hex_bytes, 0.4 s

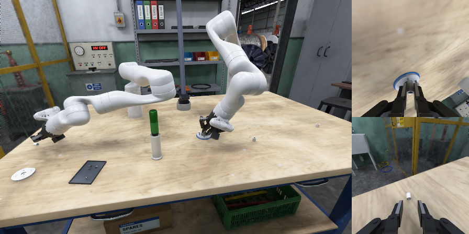R -600 357 629, -81 49 31, 36 0 93, 30. L 135 367 666, -28 81 51, -93 -37 8, 13. Camera 415, -1 40 92, 100 2 0

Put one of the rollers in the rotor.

7FF7FF7FF800800800A8C812852816AB180067DFE9
